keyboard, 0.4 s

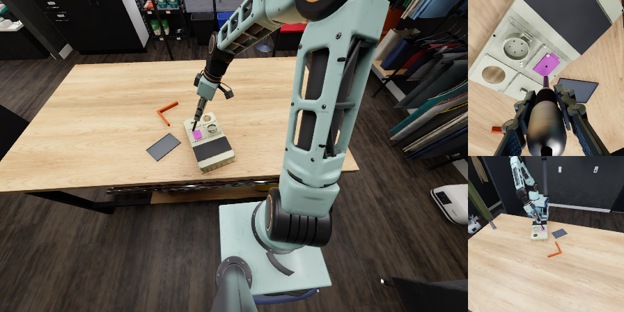R -152 495 499, -42 91 -4, -17 -12 -98, 30. Base. Camera 1427, 0 87 50, 100 0 0

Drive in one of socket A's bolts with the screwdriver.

> d15 r36 w1 k1 e19 l5 x11
